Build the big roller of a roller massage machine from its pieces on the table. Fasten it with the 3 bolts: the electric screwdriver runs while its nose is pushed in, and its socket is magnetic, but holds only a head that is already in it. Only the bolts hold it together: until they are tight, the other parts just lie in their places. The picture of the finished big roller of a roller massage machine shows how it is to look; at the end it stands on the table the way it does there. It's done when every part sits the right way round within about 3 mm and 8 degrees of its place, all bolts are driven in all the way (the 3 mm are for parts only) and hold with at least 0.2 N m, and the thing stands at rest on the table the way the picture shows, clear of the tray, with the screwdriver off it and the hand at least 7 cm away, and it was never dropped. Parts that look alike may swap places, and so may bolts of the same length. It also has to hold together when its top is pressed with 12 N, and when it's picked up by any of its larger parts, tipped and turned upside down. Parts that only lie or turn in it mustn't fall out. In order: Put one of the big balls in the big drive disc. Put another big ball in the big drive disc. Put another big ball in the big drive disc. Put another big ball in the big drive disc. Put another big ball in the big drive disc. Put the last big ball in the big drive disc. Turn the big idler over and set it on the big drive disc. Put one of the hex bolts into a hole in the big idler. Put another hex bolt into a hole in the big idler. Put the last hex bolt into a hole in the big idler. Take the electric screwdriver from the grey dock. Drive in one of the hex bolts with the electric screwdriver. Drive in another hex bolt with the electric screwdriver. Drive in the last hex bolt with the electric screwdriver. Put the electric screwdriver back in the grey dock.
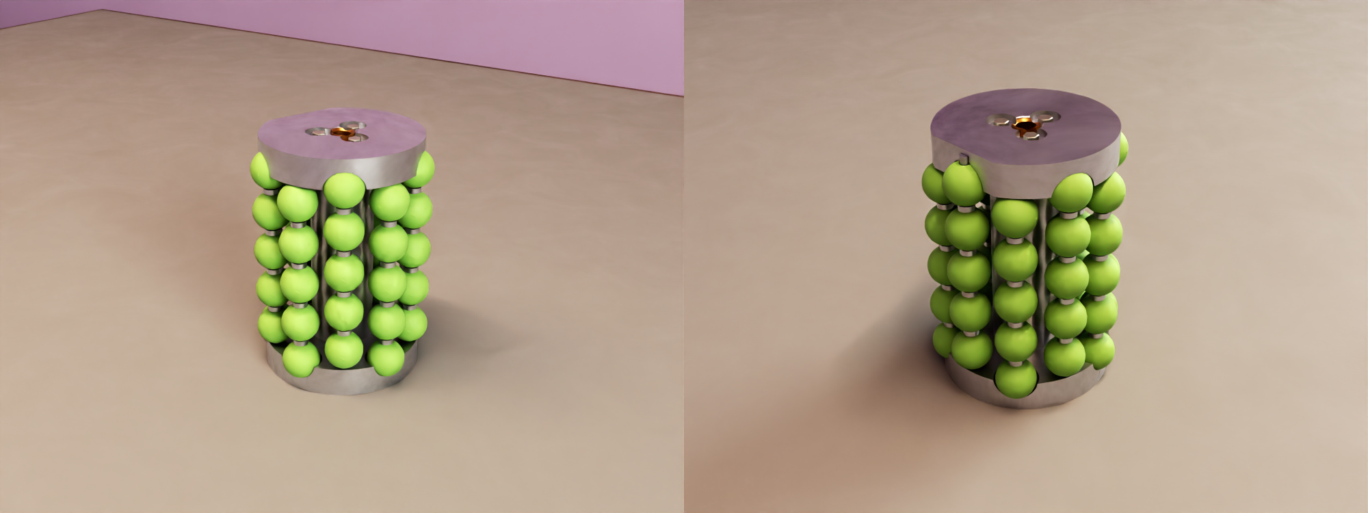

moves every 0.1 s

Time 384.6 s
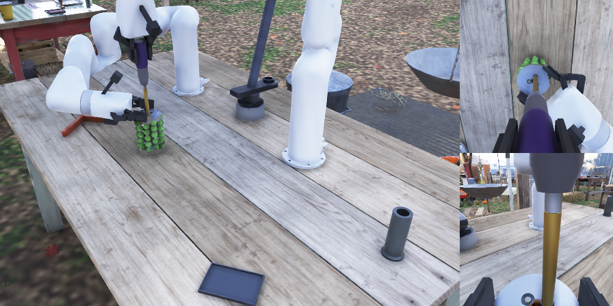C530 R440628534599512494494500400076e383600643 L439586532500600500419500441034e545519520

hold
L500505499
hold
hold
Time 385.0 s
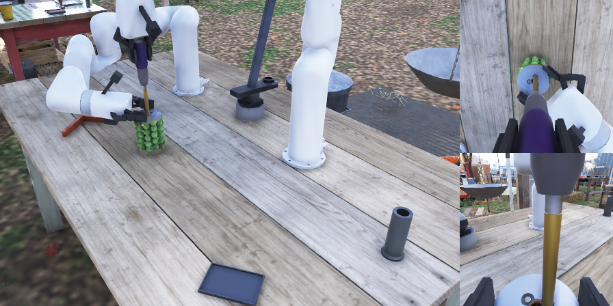C530 R440628534599512494494500400076e383600643 L439586532500600501419500441034e545519520

L501505500
hold
hold
hold
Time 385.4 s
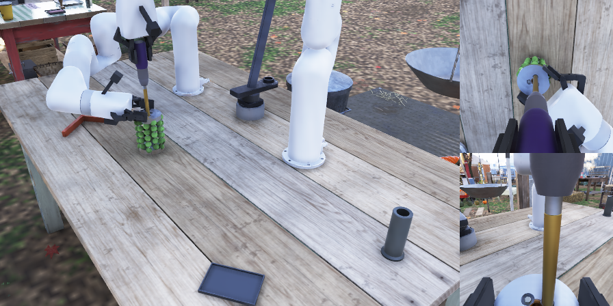C530 R440628534599512494494500400076e383600643 L439587532500600500419500441034e545519520

hold
L500505500
hold
L501505500
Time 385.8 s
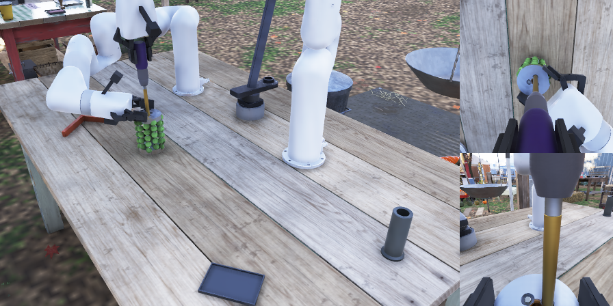C530 R440628534599512494494500400076e383600643 L439587532500600500419500441034e545519520

L501505500
hold
hold
hold
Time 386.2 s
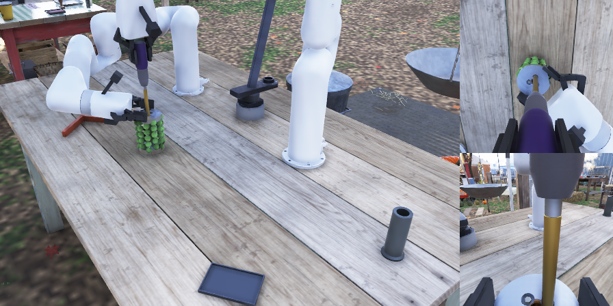C530 R440628534599512494494500400076e383600643 L439587532500600500419500441034e545519520

hold
hold
L501505500
hold
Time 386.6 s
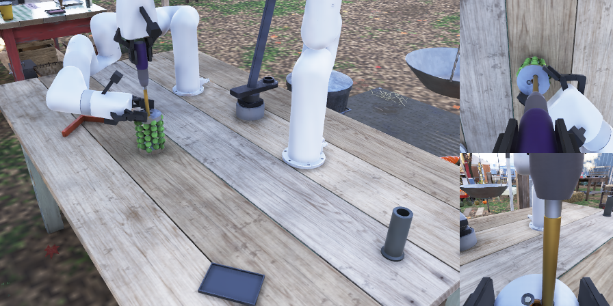C530 R440628534599512494494500400076e383600643 L439587532500600500419500441034e545519520

L500505500
hold
hold
L501504500
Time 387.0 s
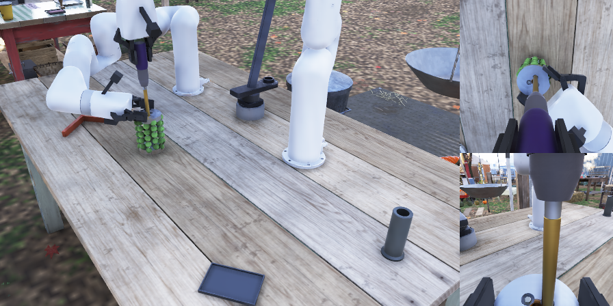C530 R440628534599512494494500400076e383600643 L439587532500600500419500441034e545519520

hold
L501505500
hold
hold
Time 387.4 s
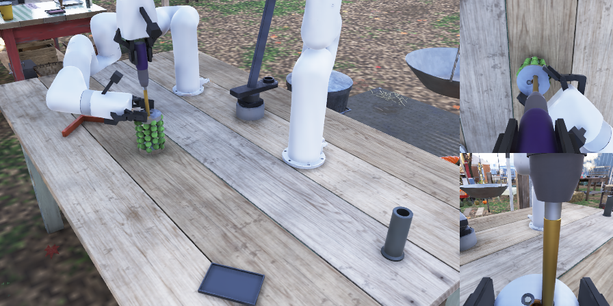C530 R440628534599512494494500400076e383600643 L439587532500600500419500441034e545519520

L500505500
hold
hold
hold
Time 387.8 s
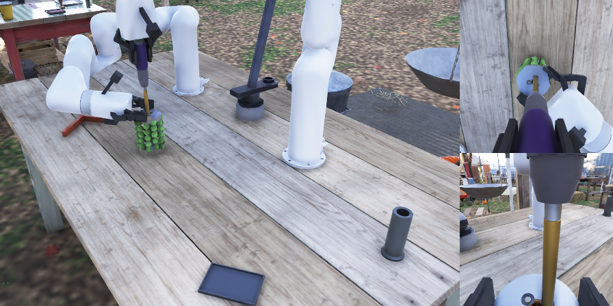C530 R440628534599512494494500400076e383600643 L439587532500600500419500441034e545519520

hold
hold
hold
hold
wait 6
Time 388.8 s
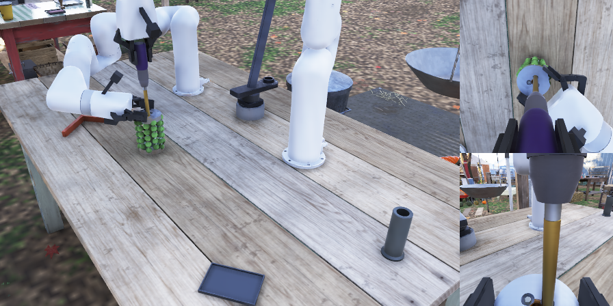C530 R440628534599512493493500400076e383600643 L439587532500600500419500441034e545519520

hold
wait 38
L501504500
L501500500
L500494500
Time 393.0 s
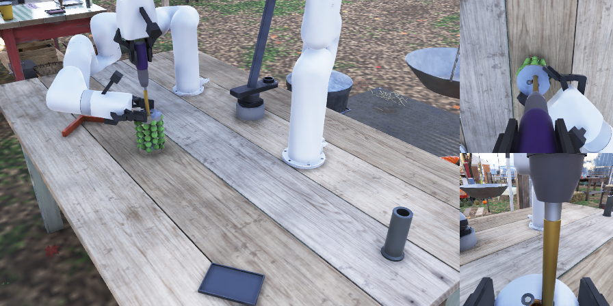C530 R440628534599512494494500400076e383600643 L439587532500600500419500441034e545519520

L497490502
L495485505
L493487508
L492495508
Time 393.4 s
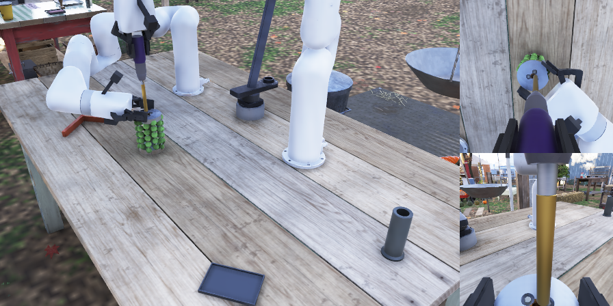C530 R440628534599512494494500400076e383600643 L437583534500600500419500441034e543519520

L494500506
L497498503
hold
hold
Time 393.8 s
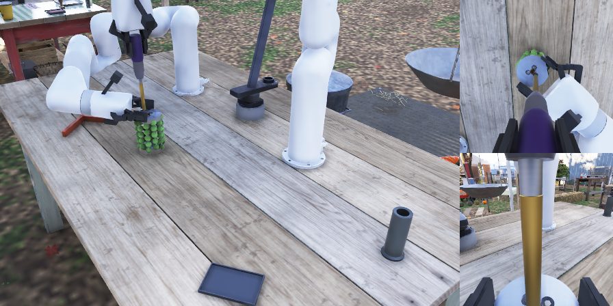C530 R440628534599512494494500400076e383600643 L436583535500600500419500441034e541519521

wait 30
L500500500
L500501500
L500502500
L500502500
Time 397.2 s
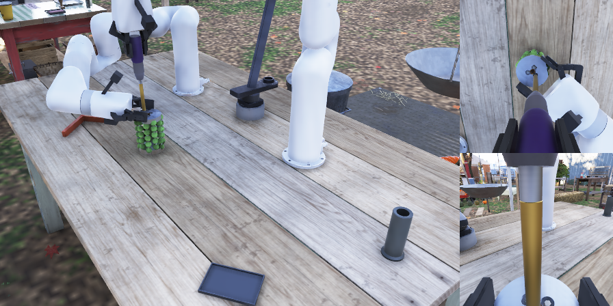C530 R440628534599512494494500400076e383600643 L436584535500600500419500441034e542519521

L500502500
hold
L501501500
hold
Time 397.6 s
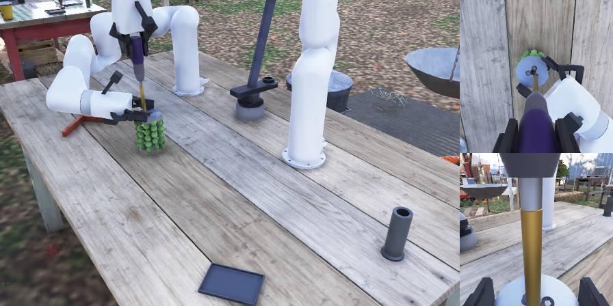C530 R440628534599512494494500400076e383600643 L436585535500600500419500441034e542519521

L500500500
L500500501
L500501501
hold
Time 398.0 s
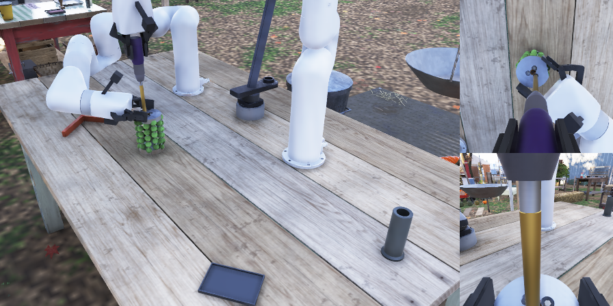C530 R440628534599512494494500400076e383600643 L436585535500600500419500441034e542519521

hold
hold
hold
hold
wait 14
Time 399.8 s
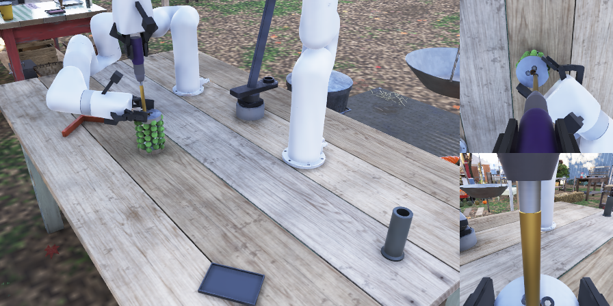C530 R440628534599512494494500400076e383600643 L436585535500600500419500441034e542519521

hold
hold
hold
hold
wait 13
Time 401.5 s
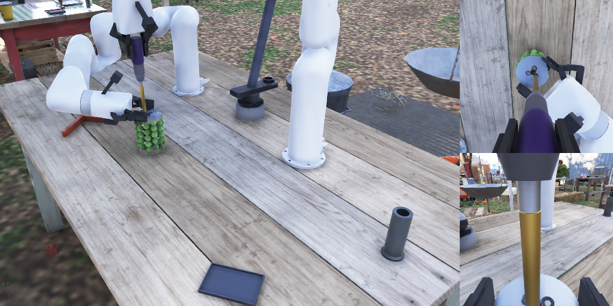C530 R440628534599512494494500400076e383600643 L436585535500600500419500441034e542519521

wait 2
L500502500
L500503500
L500504500
L500505500
L500506500
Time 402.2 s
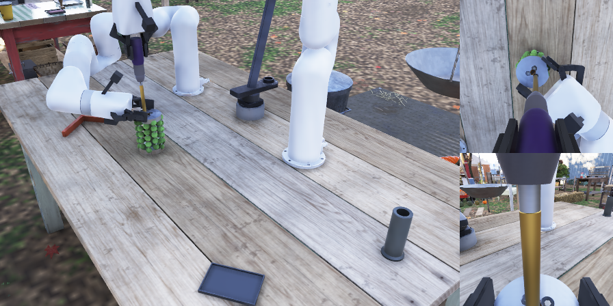C530 R440628534599512494494500400076e383600643 L436585535500600500419500441034e542519521

L500507500
hold
hold
hold
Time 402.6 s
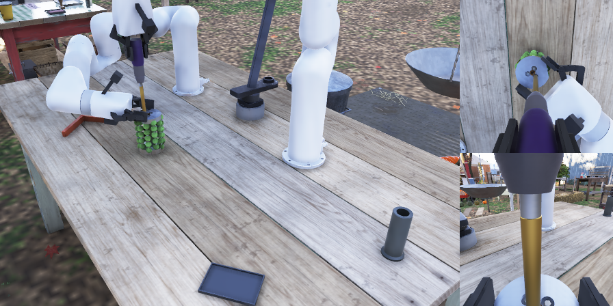C530 R440628534599512494494500400076e383600643 L436586535500600500419500441034e542519521

L500505500
hold
hold
hold
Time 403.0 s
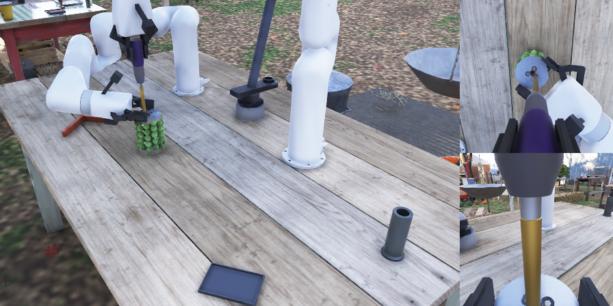C530 R440628534599512494494500400076e383600643 L436586535500600500419500441034e541519521

L500505500
hold
L501505500
hold
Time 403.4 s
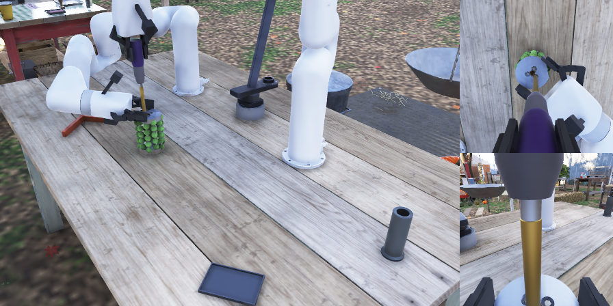C530 R440628534599512494494500400076e383600643 L436586535500600500419500441034e541519521

hold
hold
L500505500
hold
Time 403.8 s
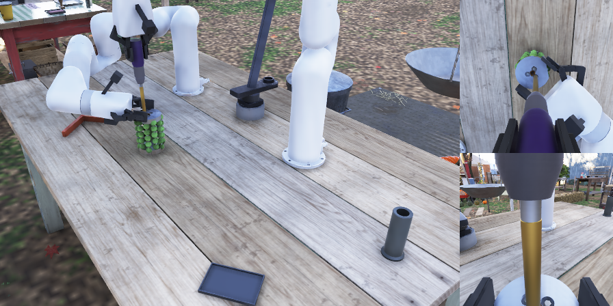C530 R440628534599512494494500400076e383600643 L436586535500600500419500441034e541519521

hold
hold
L501505500
hold
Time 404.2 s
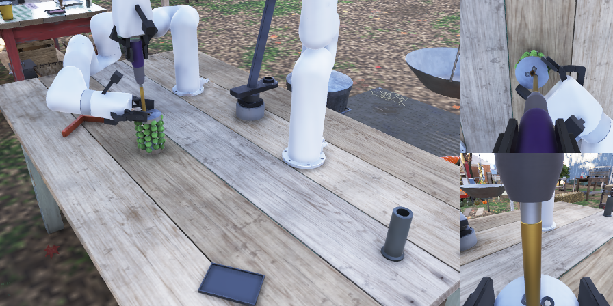C530 R440628534599512494494500400076e383600643 L436587535500600500419500441034e541519521

hold
L500505500
hold
hold
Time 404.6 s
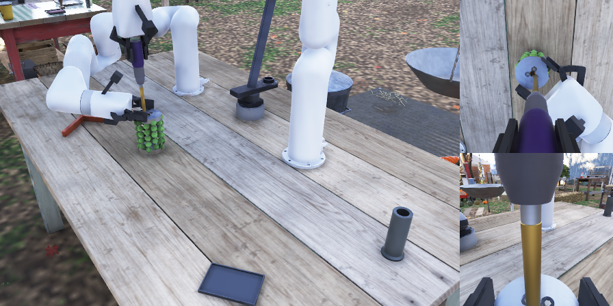C530 R440628534599512494494500400076e383600643 L436587535500600500419500441034e541519521

hold
hold
L500505500
hold
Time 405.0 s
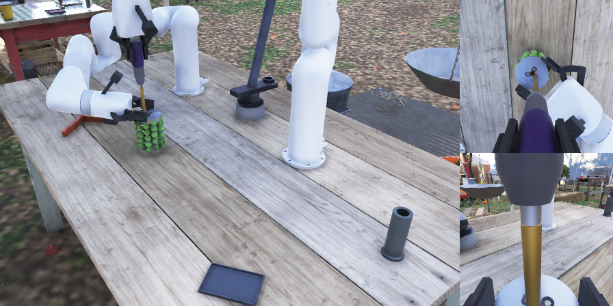C530 R440628534599512494494500400076e383600643 L436587535500600500419500441034e541520521

hold
L501505500
hold
hold
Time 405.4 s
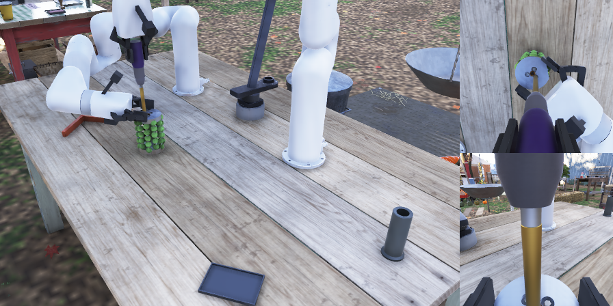C530 R440628534599512494494500400076e383600643 L436587535500600500419500441034e541519521

hold
hold
L500505500
hold
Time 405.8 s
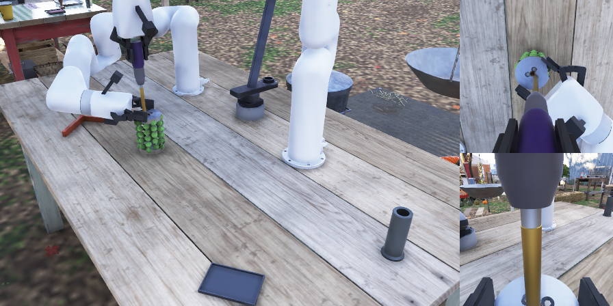C530 R440628534599512494494500400076e383600643 L436587535500600500419500441034e541519521

hold
hold
L500505500
hold
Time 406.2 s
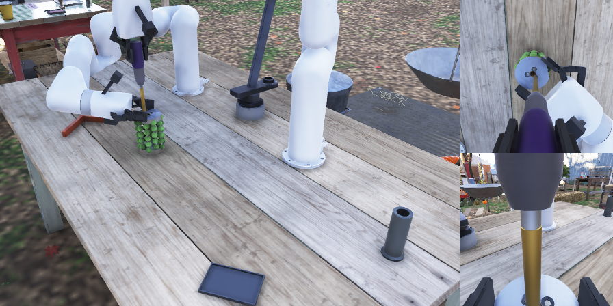C530 R440628534599512494494500400076e383600643 L436587535500600500419500441034e541519521

hold
hold
hold
L500505500
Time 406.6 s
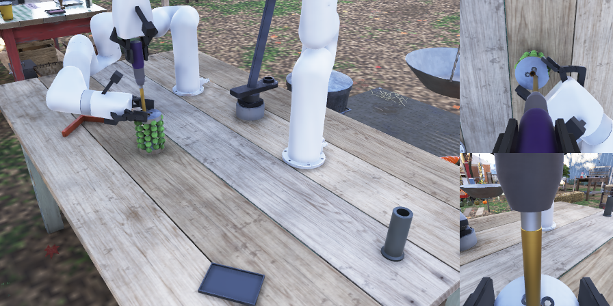C530 R440628534599512494494500400076e383600643 L436587535500600500419500441034e541520521

hold
hold
hold
hold
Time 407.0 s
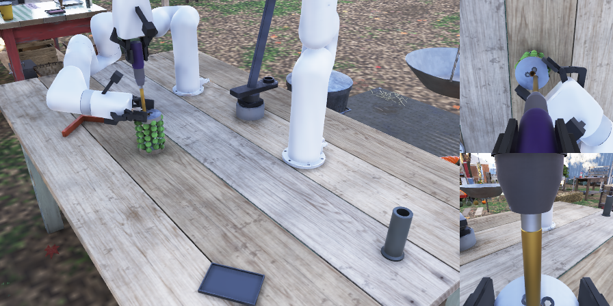C530 R440628534599512493493500400076e383600644 L436588535500600500420500440034e541520521

hold
hold
hold
hold
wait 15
